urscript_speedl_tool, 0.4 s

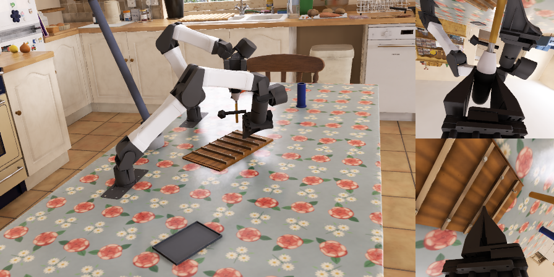R 93 597 1452, -7 89 45, -12 -46 88, 0. L 72 440 1536, -13 18 -97, 99 0 -13, 36. Camera 1389, -3 38 92, 100 7 0

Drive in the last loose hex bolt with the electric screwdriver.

speedl(in_tool([0.000, 0.000, 0.000, 0.00, 0.00, 0.00]), a=5) # right
rq_move(255) # right
speedl(in_tool([0.017, 0.006, 0.005, -0.02, -0.01, -0.01]), a=5) # left
rq_move(166) # left
